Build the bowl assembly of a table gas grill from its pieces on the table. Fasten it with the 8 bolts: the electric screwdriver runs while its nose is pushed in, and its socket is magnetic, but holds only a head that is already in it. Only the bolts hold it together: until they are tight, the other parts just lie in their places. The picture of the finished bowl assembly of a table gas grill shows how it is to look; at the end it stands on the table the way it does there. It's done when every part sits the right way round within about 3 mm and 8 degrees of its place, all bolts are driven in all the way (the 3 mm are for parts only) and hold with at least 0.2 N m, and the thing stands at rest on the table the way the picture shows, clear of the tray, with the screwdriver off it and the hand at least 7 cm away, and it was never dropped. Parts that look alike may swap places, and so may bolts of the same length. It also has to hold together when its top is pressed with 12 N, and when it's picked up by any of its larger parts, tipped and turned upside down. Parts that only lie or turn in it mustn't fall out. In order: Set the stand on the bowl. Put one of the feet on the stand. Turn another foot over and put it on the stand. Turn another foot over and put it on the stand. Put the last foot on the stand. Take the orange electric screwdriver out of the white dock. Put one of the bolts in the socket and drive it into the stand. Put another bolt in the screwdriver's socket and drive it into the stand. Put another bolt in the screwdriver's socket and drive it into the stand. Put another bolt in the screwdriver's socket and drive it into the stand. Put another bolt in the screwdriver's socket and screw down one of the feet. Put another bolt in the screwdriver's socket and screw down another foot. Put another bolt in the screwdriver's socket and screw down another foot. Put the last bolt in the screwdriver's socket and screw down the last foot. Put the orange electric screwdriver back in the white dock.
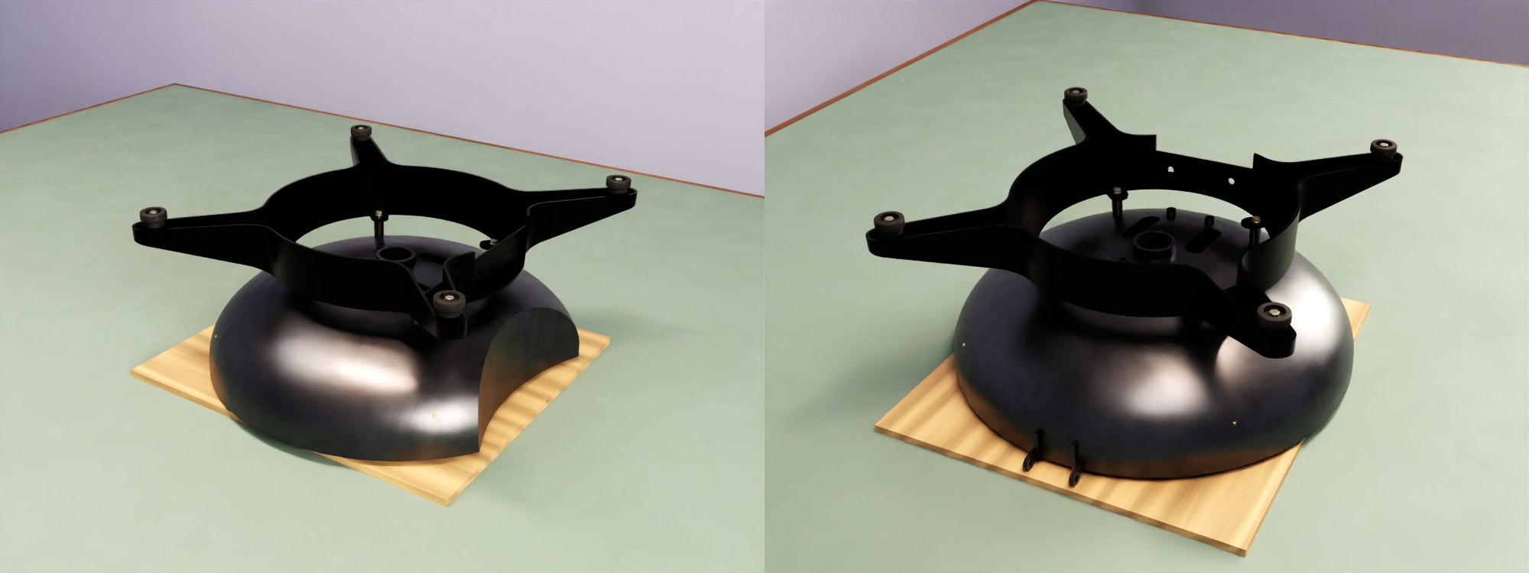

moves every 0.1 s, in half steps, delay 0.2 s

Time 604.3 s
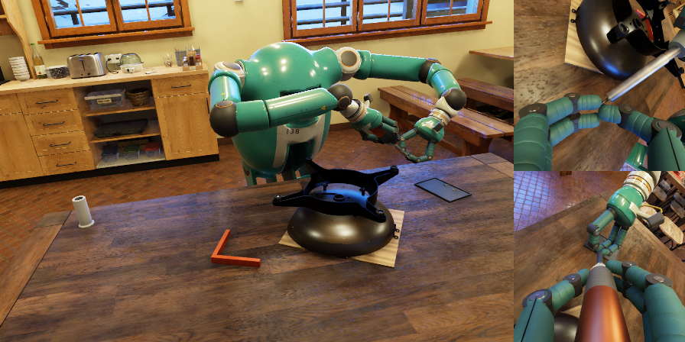C524 R589597511569565531568457440018t500481646i512516646m488517646e475565483 L609619521434569471426444537000t500509629i512493630m488493630e658569612

hold
Lt500502500i500498500m500498500
Li500498500
R497496497 Lm500498500
R489486494 L503496503
R480474490 L510492507
R466462478505506506500 L519488509
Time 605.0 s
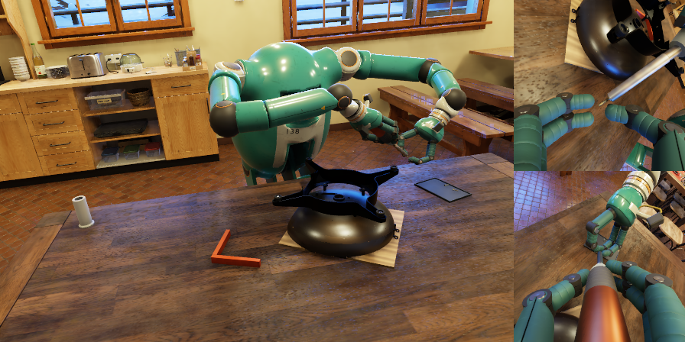C524 R589597511569565531568457440018t500481646i512516646m488517646e475565483 L609619521434569471426444537012t500515629i512486631m488486631e658569612

R456454467511514515500e465458496 L525486511499500498500
R453460460517524523500 L526488508502500495500
R454470457520530528500 L526494504506500489500
R455478455521532530500 L522502499508500483500
R454480453520534528500 L518506496509498481500
